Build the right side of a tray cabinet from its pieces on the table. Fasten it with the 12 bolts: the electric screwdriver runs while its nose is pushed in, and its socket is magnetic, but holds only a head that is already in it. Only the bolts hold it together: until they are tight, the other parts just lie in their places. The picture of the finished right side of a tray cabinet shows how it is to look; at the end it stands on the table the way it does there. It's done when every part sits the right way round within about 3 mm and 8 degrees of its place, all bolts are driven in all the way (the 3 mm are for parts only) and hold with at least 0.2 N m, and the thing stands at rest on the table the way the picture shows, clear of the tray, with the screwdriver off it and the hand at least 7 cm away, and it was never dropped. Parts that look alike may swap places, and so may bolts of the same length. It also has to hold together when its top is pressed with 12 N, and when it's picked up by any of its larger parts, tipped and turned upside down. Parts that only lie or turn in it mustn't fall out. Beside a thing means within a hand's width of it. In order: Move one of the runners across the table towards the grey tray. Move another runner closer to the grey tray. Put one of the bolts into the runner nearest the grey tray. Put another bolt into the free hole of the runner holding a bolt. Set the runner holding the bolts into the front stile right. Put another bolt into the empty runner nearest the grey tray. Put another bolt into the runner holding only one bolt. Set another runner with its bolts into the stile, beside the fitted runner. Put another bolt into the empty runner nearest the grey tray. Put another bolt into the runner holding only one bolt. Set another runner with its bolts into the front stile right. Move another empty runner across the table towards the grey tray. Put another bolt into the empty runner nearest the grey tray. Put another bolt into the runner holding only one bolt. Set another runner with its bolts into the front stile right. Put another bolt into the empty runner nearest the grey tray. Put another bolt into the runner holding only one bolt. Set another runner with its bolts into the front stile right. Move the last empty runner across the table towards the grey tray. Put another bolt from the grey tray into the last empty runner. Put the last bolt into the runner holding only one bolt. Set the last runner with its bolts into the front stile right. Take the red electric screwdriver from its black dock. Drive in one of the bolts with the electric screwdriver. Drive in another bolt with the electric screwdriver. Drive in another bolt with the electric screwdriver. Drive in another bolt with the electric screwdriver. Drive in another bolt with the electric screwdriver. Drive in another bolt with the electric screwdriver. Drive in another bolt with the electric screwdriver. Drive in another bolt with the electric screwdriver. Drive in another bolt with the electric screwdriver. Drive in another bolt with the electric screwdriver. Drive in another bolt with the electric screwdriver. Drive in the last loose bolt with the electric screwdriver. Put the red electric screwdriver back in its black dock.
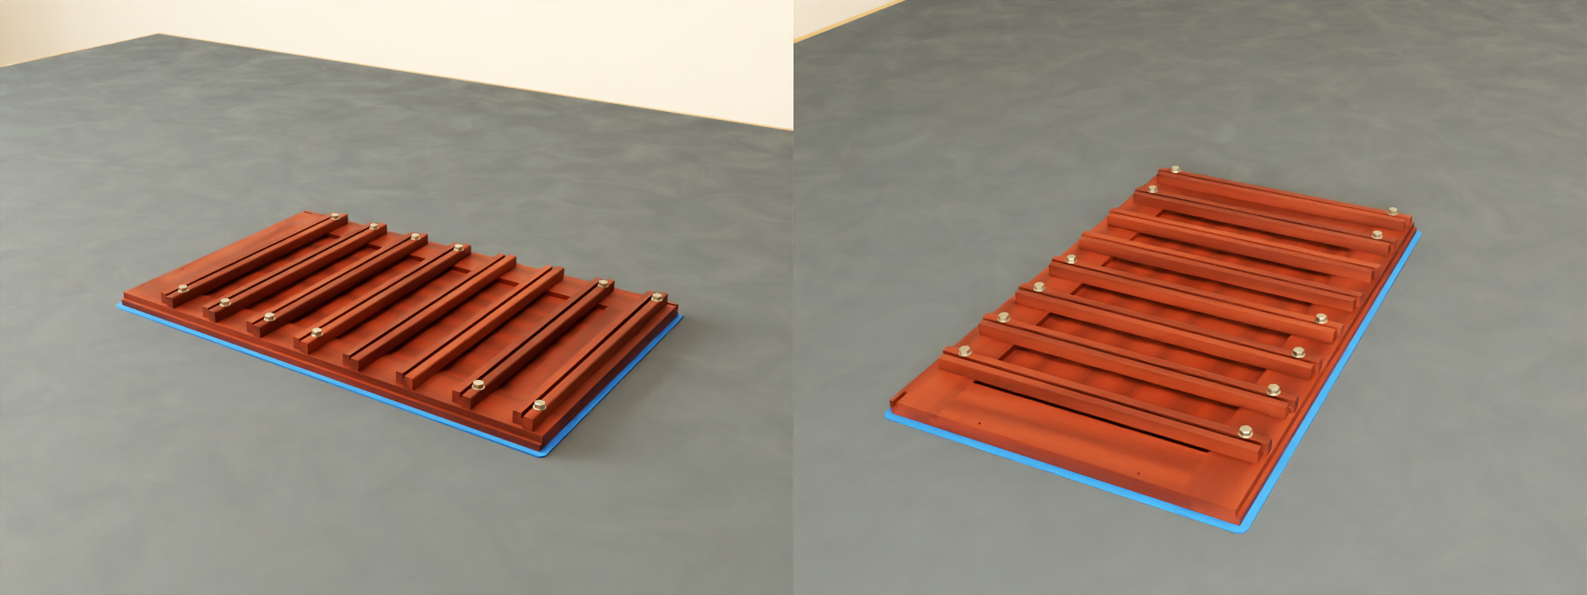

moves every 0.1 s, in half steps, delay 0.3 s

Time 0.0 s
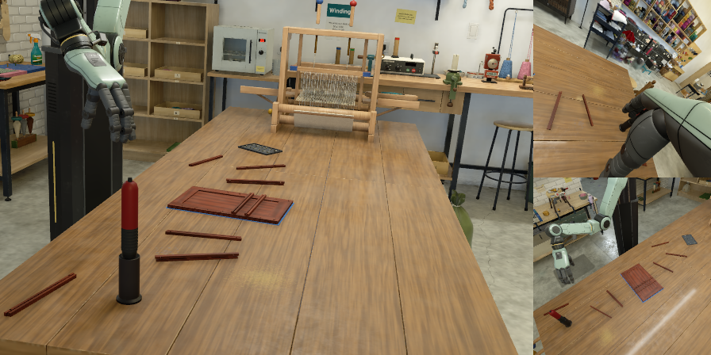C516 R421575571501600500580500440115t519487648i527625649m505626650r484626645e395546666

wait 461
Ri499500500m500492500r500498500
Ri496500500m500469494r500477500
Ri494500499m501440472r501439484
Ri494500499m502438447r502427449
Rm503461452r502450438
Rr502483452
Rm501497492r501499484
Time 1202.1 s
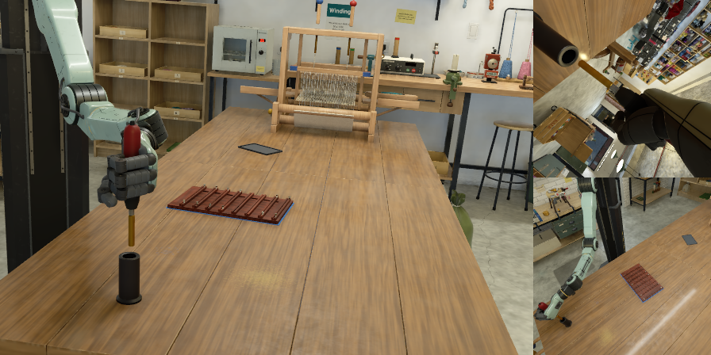C516 R434585499440509420580511441000t544577623i527550579m507549578r487543574e392575631

R520512594503500503500
R519514595
R517516597501502501500
R516514595503502503500
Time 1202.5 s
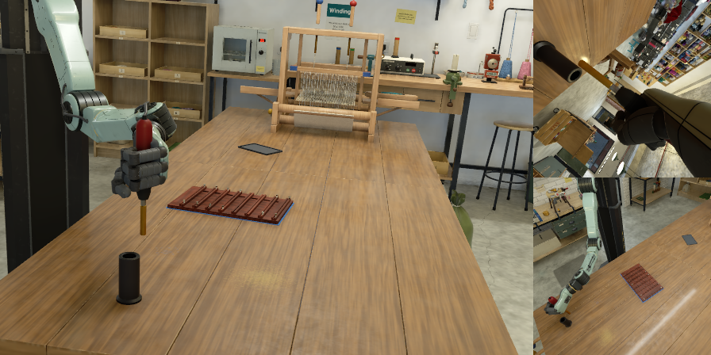C516 R438586514441510420580513442000t544578622i527550578m507549578r487543574e390582641

R513512595
R512512596m499504493
R512512596
R512510596501502501500
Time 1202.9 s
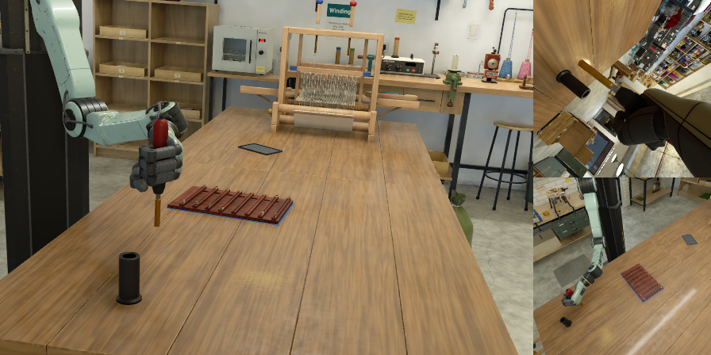C516 R442590538441510420581516443000t544578622i527550578m507549578r487543574e386590656

R509508596
R508508598500502500500m500504493
R505510598
R502510598
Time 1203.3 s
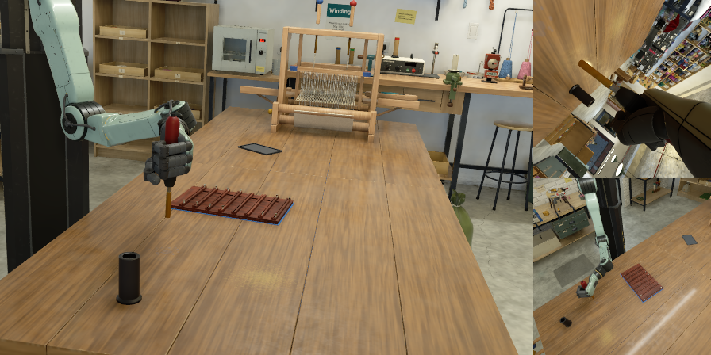C516 R444592559441510420581516443000t544578622i527550578m507549578r487543574e381594667

R500510599500504500500
R500508599499504499500
R499510598i501504485
R498510596
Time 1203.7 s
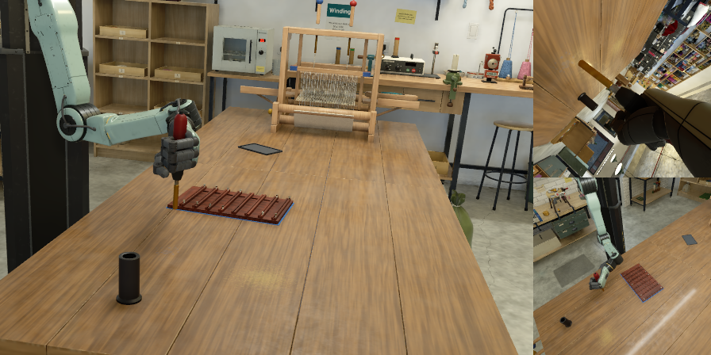C516 R445595580441509420581516443000t544578622i527550578m507549578r487543574e375596675

R498508596500502497500
R496508598
R493506597500504497500t497512491
R492508599499504496500
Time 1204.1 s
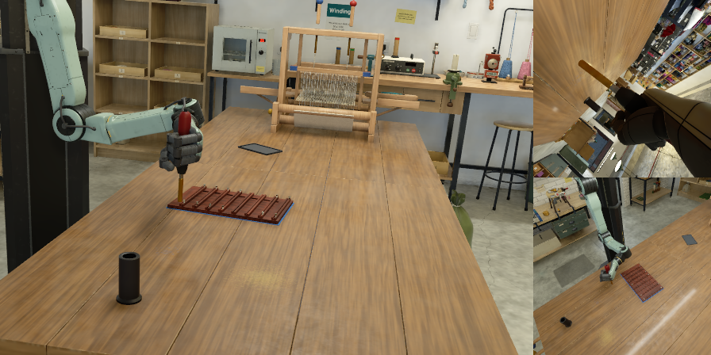C516 R445597599441509420580515443000t544578622i527550578m507549578r487543574e371597679

R491510592m501504493
R491514578500504497500r499508487
R495520552500504497500
R498526524
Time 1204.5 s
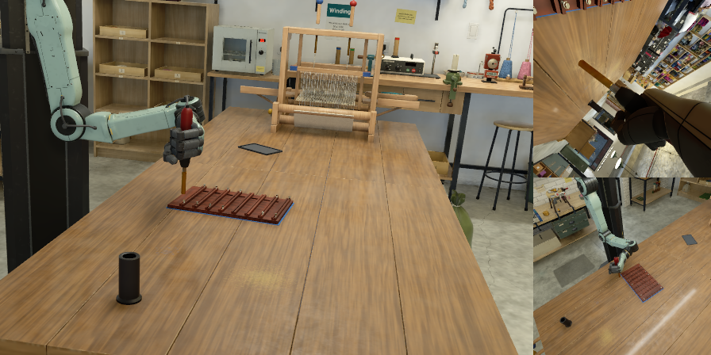C516 R443599623441509420581513443000t544578622i527550578m507549578r487543574e367598684

R501522507m500504493
Ri500504485
R500500500
hold
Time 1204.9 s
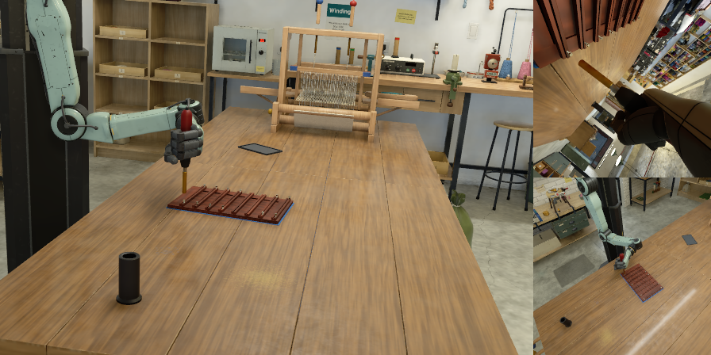C516 R442604633440509420580512441000t544578622i527550578m507549578r487543574e367598685

hold
hold
hold
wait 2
Ri501504485
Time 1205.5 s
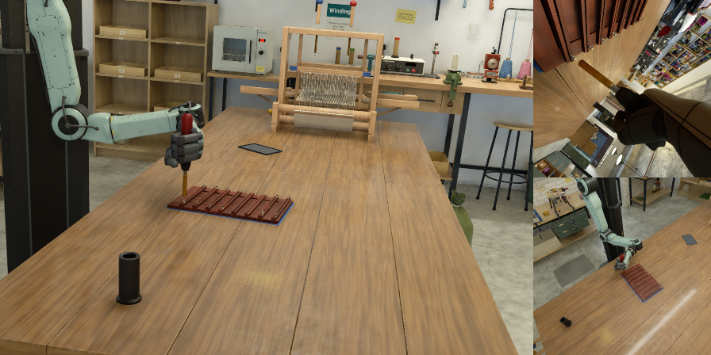C516 R442604633440509421580512441000t544578622i527550578m507549578r487543574e367598685

hold
Rm499504493
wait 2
Rr499508488
R500502500
R500510500
R499518499
R499516499m500504493
hold
R500502500
Rt497512490
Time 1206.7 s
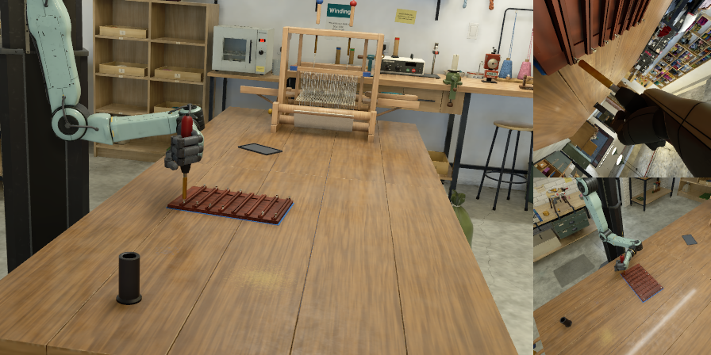C516 R442607633440509421580512441000t544578622i527550578m507549578r487543574e367598685

R500500500
Rm501503494
hold
R500502500t497512491
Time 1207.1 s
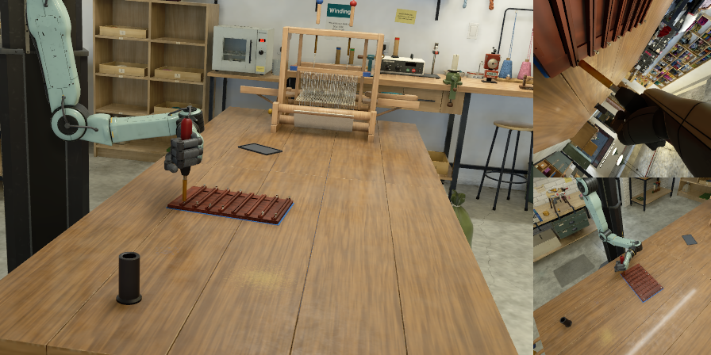C516 R442608632440509421580512441000t544578622i527550578m507549578r487543574e367598685

R500504497
R499506499
R499508499
R499508499
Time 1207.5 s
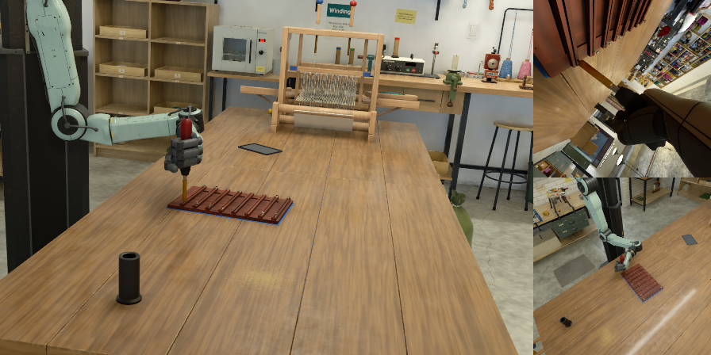C516 R442608632440510421580511441000t543578621i527550578m507549578r487543574e367598685

R499508499
hold
Rm500503494
R500506500
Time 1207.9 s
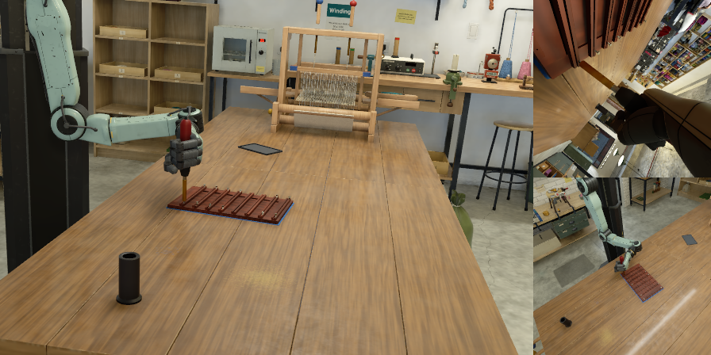C516 R442609632440511421580511441000t543578622i527550578m507549578r487543574e367598685

Rt497512492
hold
hold
R500506500t498512491
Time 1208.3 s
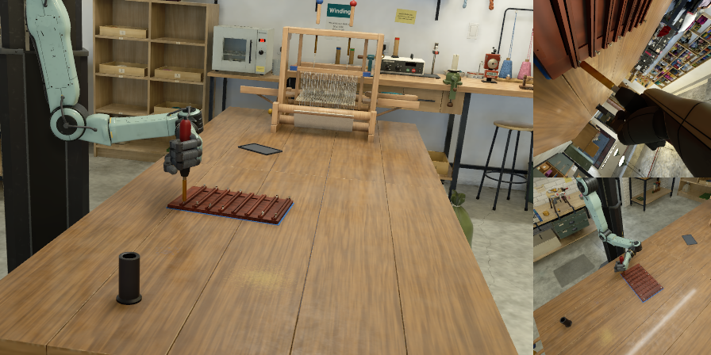C516 R441609632440511421580511441000t543578622i527550578m507549578r487543574e366598685

hold
hold
hold
Rt497512490
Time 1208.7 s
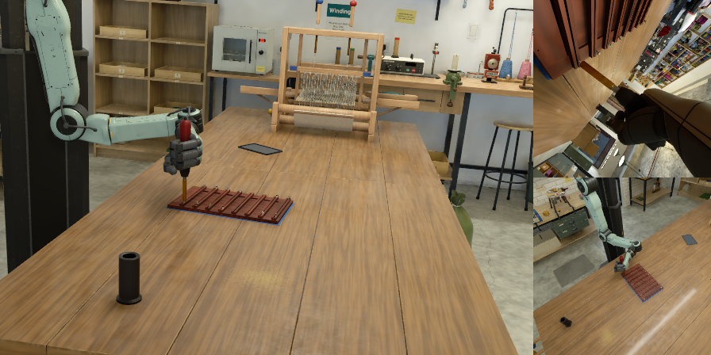C516 R441609632440511421580511441000t544578623i527550578m507549578r487543574e366598685

R500506500m499503493
hold
hold
hold
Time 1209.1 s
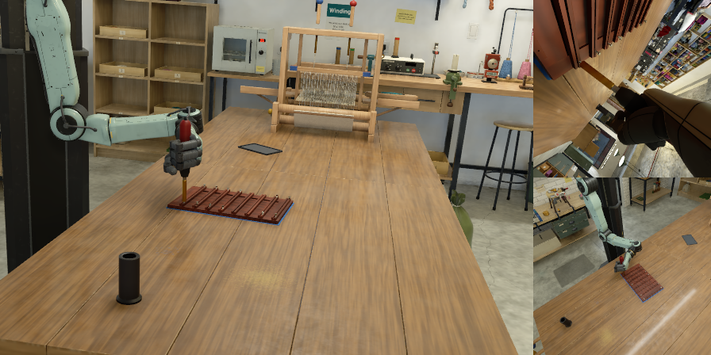C516 R441609632440511421580511441000t544578622i527550578m507549578r487543574e366598685

R500506500
Rm500503494
hold
hold
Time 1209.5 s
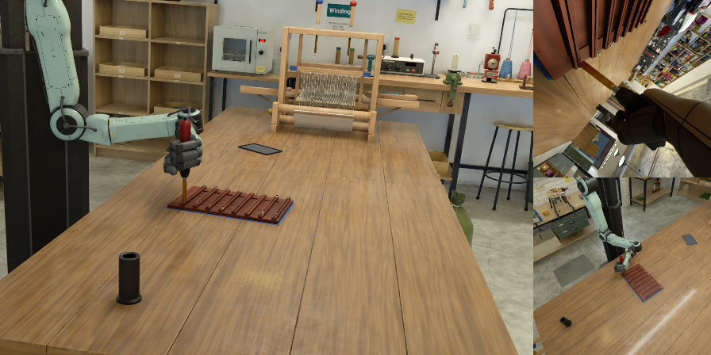C516 R441609632440511421580511441000t544578622i527550578m506549578r487543574e366598685

Rm501503494
R500506500t498511491
hold
hold
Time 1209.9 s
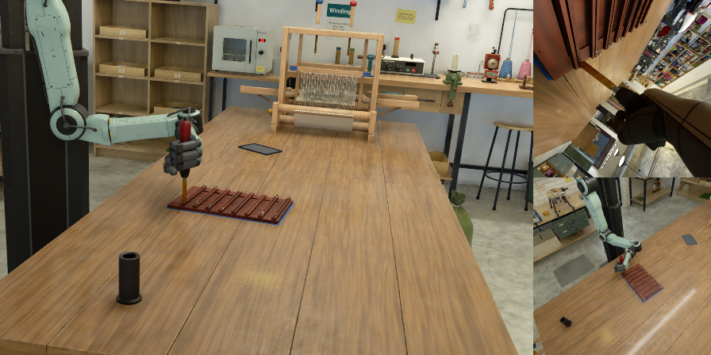C516 R441609632440511421580511441000t544578622i527550578m507549578r487543574e366598685

R501506499
hold
Rt497511492
R500506500
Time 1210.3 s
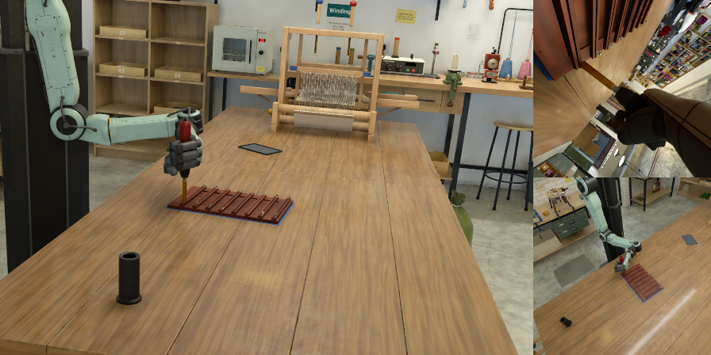C516 R442610632440511421580511441000t544578621i527550578m507549578r487543574e366598685

Rt497510492
hold
hold
R500506500t498510493m500502494
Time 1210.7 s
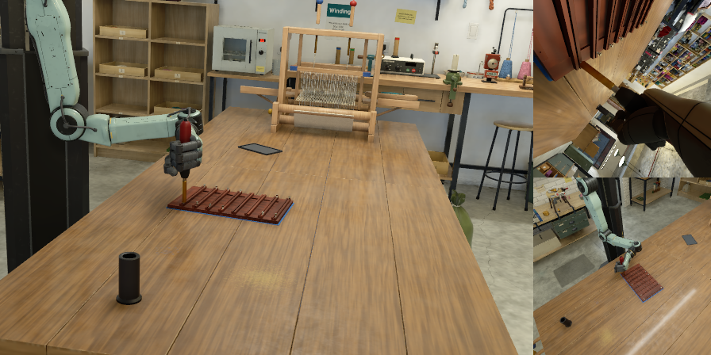C516 R442610632440511421580511441000t544578621i527550578m507549578r487543574e366598685

hold
hold
hold
Ri501504485
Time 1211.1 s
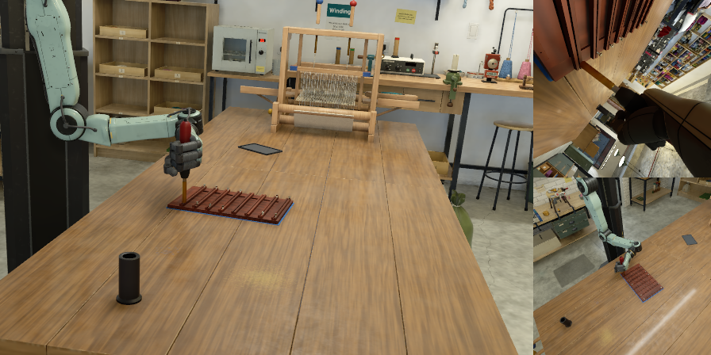C516 R442610632440511421580511441000t544578621i527550578m507549578r487543574e366598685

hold
R500506500
hold
hold
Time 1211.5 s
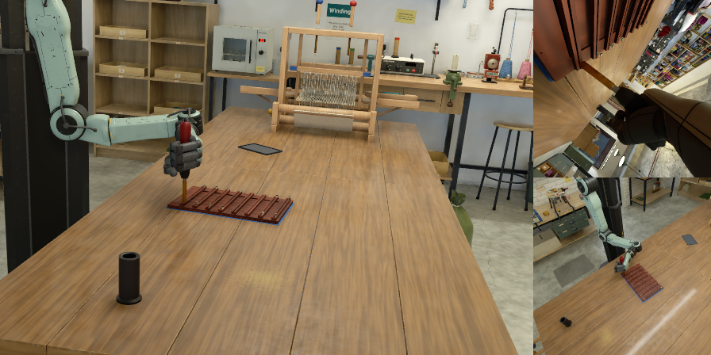C516 R442610632440511421580511441000t544578622i527550578m507549578r487543574e366598685

hold
Rr499506488
Rt497510493r499507487
hold
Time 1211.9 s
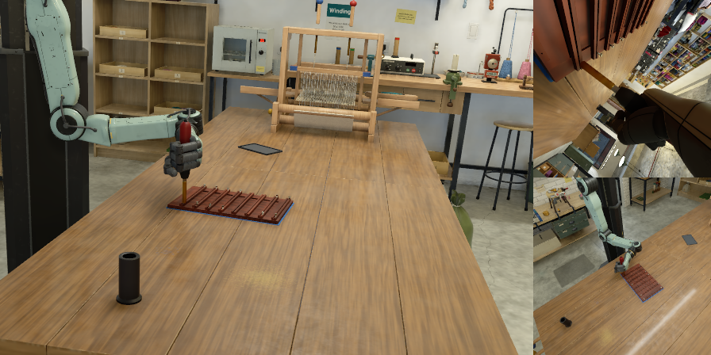C516 R442610632440511420580511442000t544578622i527550578m507549578r487544574e366598685

hold
hold
hold
hold
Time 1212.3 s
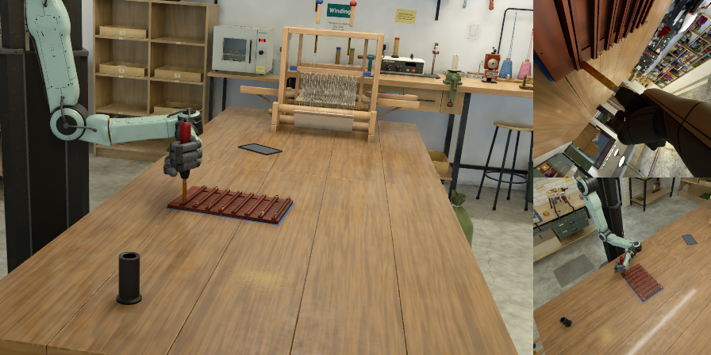C516 R442610632440511421580511441000t544578622i527550578m507549578r487544574e366598685

hold
hold
hold
hold
hold
Rt497509492
Ri501504486
hold
hold
Rm499502494
Rt498509494
hold
hold
Rm500502494
hold
hold
hold
Rt498509494m501502494
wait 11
R500502500r500507487
R501498501
R511496500498500510500
R528494495504500524500m500502494
R540494490510500534500
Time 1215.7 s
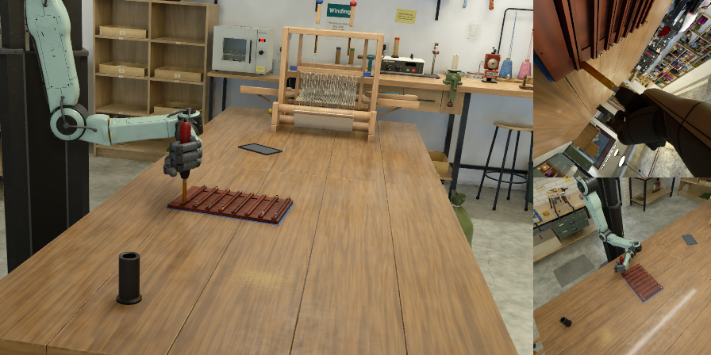C516 R442610632440511421580511441000t544578622i527550578m507549578r487544574e366598685

R544498488512500538500t497509493
R544502488512498538500
R541506488512500536500
R531506489511500529500
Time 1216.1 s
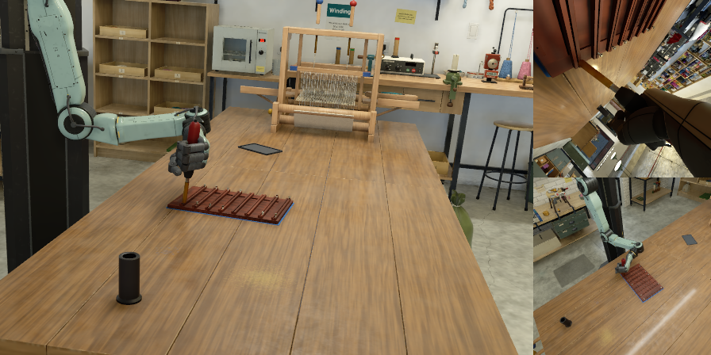C516 R446608631439505421577526442000t544578622i527550578m507549578r487544574e373597685

R517500495i500504486
R503494500
R499488501
R497486500m499501494r499507487
